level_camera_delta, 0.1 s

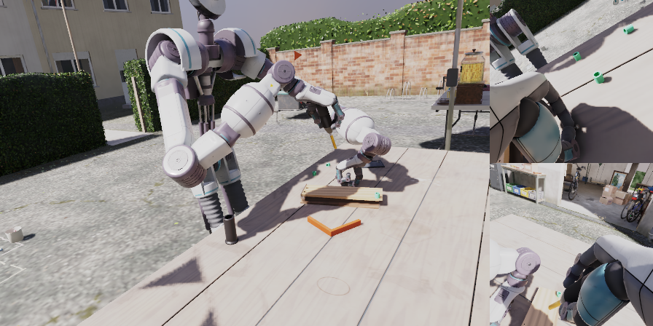R 273 254 1158, 22 93 30, 89 -6 -46, 25, tips 23 36 153, 33 79 153, 8 82 153. L 403 595 1349, -1 100 7, 84 5 -54, 0, tips 25 -50 131, 28 -67 134, 9 -54 80. Base. Camera 1352, -3 31 95, 99 11 0

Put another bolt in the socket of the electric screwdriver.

R500499500500500500485t501526491i498489496m500486494 L500502500t500498499i500501500m500499499 B500500500
